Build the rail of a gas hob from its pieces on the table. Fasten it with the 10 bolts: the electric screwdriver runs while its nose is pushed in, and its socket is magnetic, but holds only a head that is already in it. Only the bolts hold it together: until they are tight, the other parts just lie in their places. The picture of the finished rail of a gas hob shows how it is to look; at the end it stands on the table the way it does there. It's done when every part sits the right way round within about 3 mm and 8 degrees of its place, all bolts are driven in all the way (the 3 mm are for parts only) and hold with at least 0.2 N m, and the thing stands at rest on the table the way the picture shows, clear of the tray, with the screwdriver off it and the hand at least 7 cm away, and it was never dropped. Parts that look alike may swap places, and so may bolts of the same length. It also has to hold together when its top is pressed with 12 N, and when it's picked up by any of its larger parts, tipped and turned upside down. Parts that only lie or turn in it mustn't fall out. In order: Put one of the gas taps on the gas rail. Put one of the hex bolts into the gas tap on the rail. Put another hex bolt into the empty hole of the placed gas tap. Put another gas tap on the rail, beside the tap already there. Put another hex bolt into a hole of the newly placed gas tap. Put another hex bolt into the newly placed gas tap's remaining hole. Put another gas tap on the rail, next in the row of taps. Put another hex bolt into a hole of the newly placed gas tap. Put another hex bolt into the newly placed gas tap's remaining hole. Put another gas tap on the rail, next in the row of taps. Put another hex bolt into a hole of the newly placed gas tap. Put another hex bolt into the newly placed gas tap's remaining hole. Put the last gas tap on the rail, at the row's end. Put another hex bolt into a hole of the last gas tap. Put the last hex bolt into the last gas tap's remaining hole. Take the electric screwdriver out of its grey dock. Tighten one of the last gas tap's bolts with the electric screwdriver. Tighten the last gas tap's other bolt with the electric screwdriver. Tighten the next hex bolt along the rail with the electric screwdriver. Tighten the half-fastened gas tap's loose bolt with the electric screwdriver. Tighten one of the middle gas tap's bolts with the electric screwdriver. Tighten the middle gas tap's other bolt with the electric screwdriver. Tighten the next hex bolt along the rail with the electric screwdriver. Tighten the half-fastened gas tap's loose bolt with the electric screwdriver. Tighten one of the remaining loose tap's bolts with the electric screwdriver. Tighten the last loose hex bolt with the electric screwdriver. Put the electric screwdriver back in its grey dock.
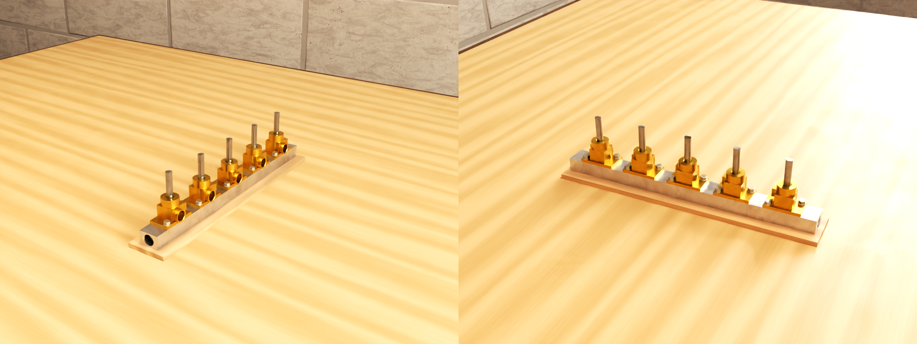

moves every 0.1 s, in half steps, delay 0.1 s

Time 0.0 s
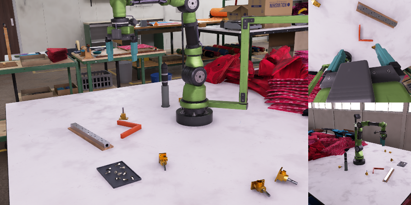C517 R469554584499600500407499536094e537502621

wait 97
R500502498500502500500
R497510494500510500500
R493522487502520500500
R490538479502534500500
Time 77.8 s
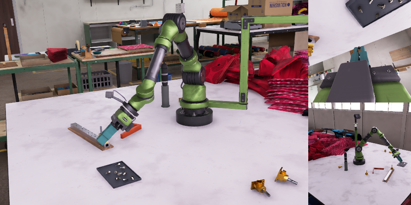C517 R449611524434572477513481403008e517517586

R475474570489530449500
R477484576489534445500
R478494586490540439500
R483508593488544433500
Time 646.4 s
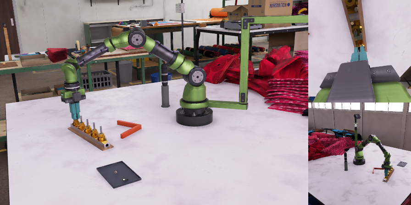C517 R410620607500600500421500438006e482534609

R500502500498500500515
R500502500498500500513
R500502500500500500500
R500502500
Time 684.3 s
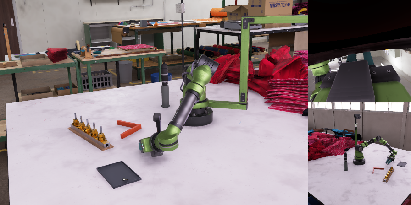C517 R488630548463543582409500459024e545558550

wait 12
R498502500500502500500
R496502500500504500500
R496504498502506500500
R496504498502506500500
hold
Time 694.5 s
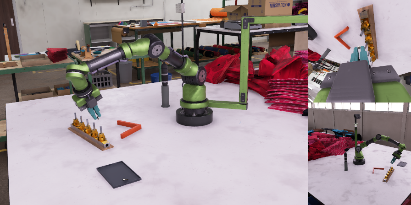C517 R438605569518588544420539455008e496539578

R450502539475498492500
R450504541476498494500
R452508544476498496500
R454512544476498498500
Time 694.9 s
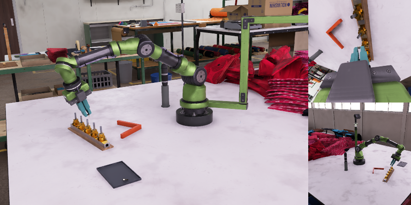C517 R428606578522593528423535447008e487541587

R457512546476498498500
R459510546476496500500
R459510548476496502500
R459510548478498502500
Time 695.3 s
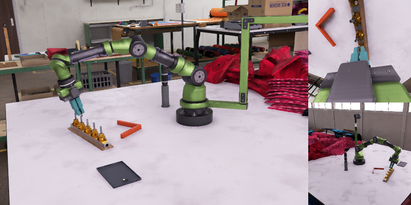C517 R419608588523597512425525439008e481542597

R461514550478498504500
R463516553477496506500
R467518555479496506500
R467516555479498508500
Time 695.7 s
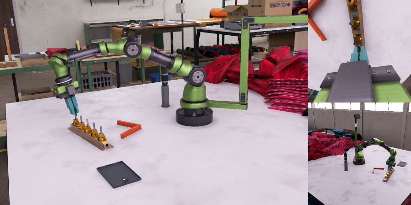C517 R411611599520598496425513435008e476544608

R469516553481498508500
R471518551483498508500
R478524538485498507500
R483534527491498505500e491518515
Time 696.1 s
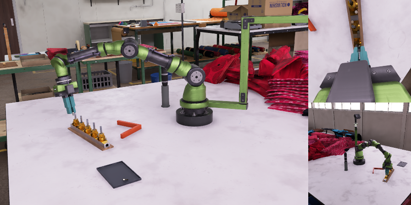C517 R405613609515597483426499433008e473546618

R492550515
R499560510
R500500500500500500500
hold
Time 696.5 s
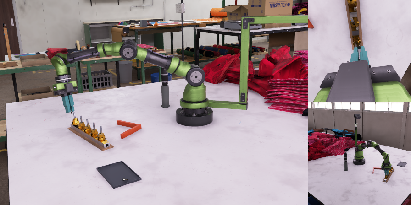C517 R404613610516597480426498433008e472548619

hold
hold
hold
hold
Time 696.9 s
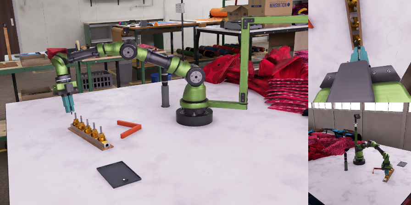C517 R404613610514597480426497433008e473548618

hold
R500500500
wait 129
R500500502500504500500
R501502506498516498500e501500494
R501506508498528496500
R501516506498524496500
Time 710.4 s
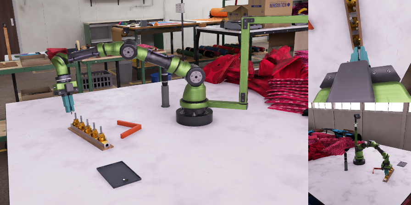C517 R404614611514597478421498439008e473547618

R502522504498514498500e499506494
R502526502
R500524498
R498522500
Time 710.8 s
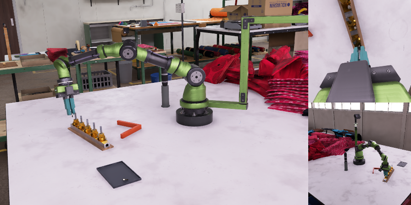C517 R405618612513596476416498446008e473548617

R498516500
R500508500
hold
hold
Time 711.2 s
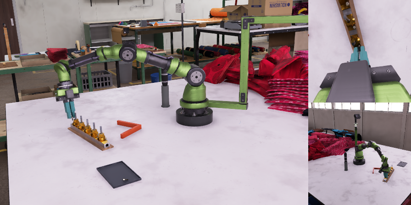C517 R404621611513596476416498446008e472549617

hold
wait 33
R500502500
R500510500
R500520500
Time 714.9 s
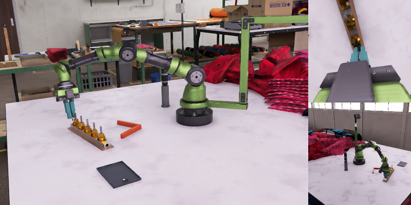C517 R404622611513596476416498446008e472550617

R500518500
R500512500
R500508500
R500508500
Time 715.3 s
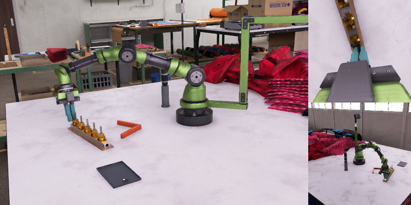C517 R404625611513596476416498446008e472551617

R500506500
R500506502
hold
hold
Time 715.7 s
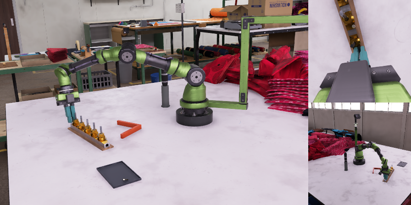C517 R404626612513596476416498446008e471551617

R500500500
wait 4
R500500500500500500514
R500500500500500500504
hold
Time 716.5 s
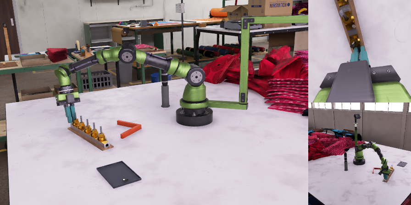C517 R404626612513596476416498446009e471551617

R500494500
R502484500
R500474502
R498468504500500500510
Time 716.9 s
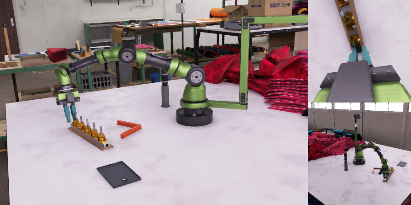C517 R405624612513596476416498446012e472550617

R495470506
R496476504
R498486504
hold
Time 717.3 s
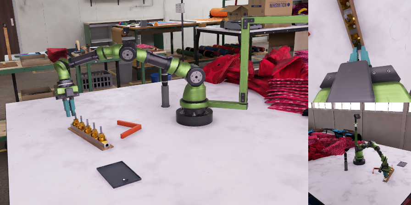C517 R404618613513596476416498446019e472549618

hold
R500500498
hold
hold
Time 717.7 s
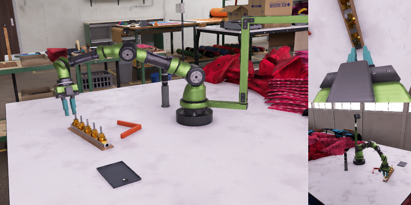C517 R404618613513596476416498446022e472549618

hold
hold
hold
hold
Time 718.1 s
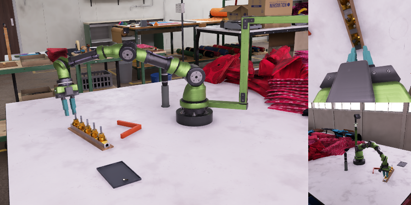C517 R404618613513596476416498446022e472549618

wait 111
R500496500
R500486500
R501474492
R502466474502502498500
R505462450504502498500e507492467
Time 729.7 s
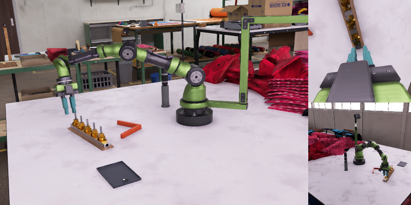C517 R404614611513596476415498447022e473548617

R507466426506504497500
R511472409508504497500
R514478401510504497500
R516478399508506499508
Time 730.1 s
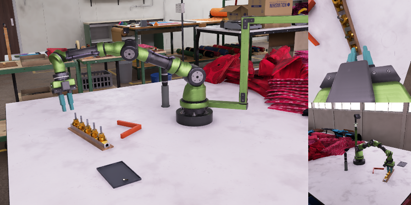C517 R406607595514597481414503449022e475547607

R522482400508506499500
R528484400508506499500
R529486402508506501500
R531488405506504501500
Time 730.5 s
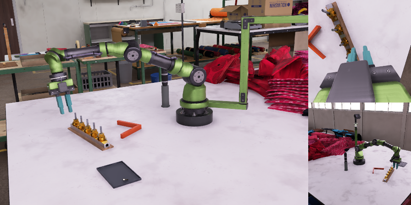C517 R411603573514598487412506453030e479547596

R535490405506504501500
R539496405506506501500
R543498404508506501500
R549504406508506503500
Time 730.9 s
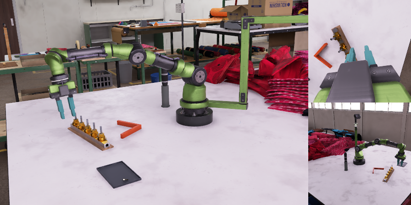C517 R418602553513599491410508457030e483549586

R551508410506506503500
R552512415504506502500
R556518417504506502500
R560522417506504503500
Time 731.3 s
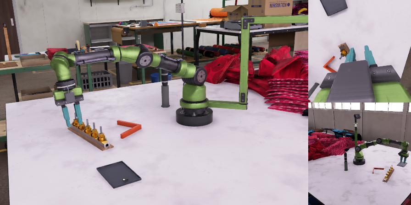C517 R429604534511599495408508461030e491549576

R562524422506504505500e543510454
R561526426504506504500
R563528426502506504500
R567532428504506504500
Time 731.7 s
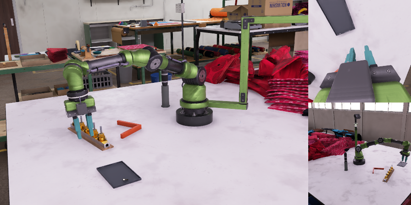C517 R442609517508600498406506465030e499552567

R571532430504506504500
R571532434502506504500
R574536439502504504500
R574538445502504504500
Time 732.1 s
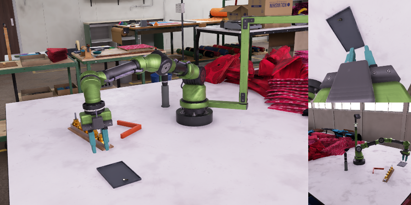C517 R458616503504600500405504470030e508555560

R571534451502506504500
R562532458500504504500
R545532470500502504500
R528530483500502502500
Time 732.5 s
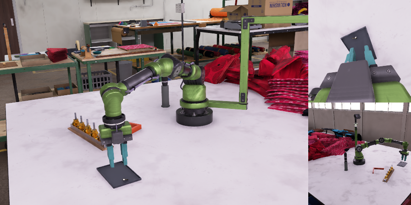C517 R472623492501600500404501472030e516557555

R515528491
R506522497
R500512498
R500504500
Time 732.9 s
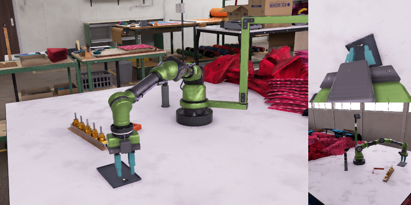C517 R475629491500600500404500473030e517559554

hold
hold
hold
hold
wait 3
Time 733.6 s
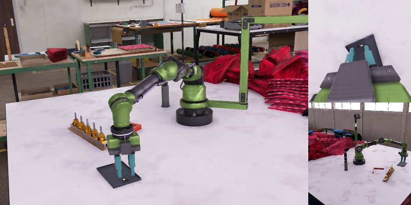C517 R475629491500600500404500473030e517559554

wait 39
R496506500
R494514499500498500500
R496516500
R498512498
R498510498
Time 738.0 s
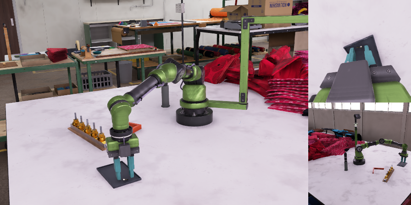C517 R474631491501600500404501472030e516561554

R500508500
R500504500
hold
R500500500500500500470
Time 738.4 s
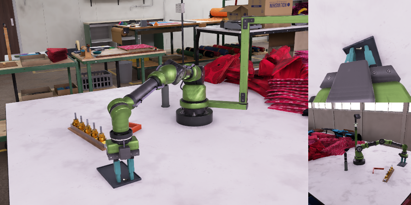C517 R474633490500600500404500472030e516561554

hold
hold
hold
hold
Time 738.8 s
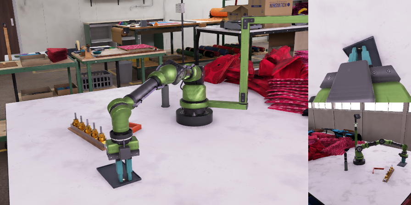C517 R474633491500600500404500472016e516561554

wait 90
R500490500e508498497
R502478502
R511470515500512500500
R521466536500530500500
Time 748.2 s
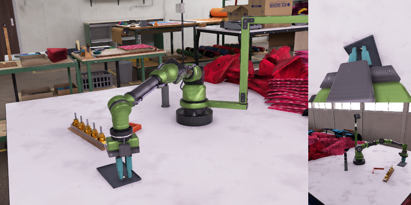C517 R474629492500600500403500475016e519558554

R532472559500548500500
R542484580502560500500
R547494593502568498500
R549498595502570498500
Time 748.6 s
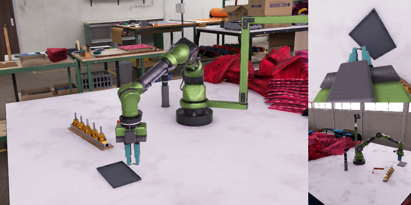C517 R483625507500600499401501516016e533538560

R547500595502572500500e567446533
R547504595502572500500
R547508593502568498500
R546512585502564498500
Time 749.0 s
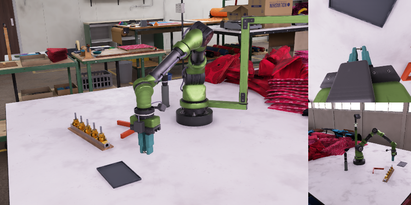C517 R493626527501600499422501563016e546527567

R538516568502554498500e544484518
R529518553502542500500
R517520534502526500500
R508522517502512500500
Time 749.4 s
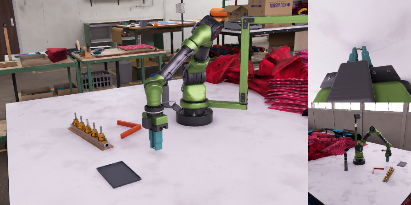C517 R500629539501600499446501584016e553525570

R503524506502504500500
R500522502500502500500
R498514500
hold
